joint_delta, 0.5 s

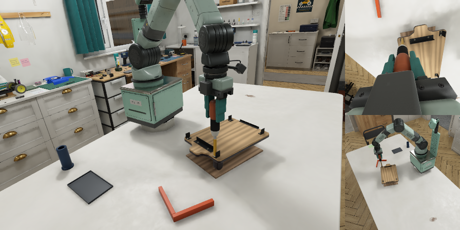R joints 6 37 -24 99 19 48 72, 457 -226 241, 0 0 -100, -94 35 0, 34. Camera 717 -763 517, -57 71 -41, 80 59 -8

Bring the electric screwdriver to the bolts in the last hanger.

R501500501500501499499490
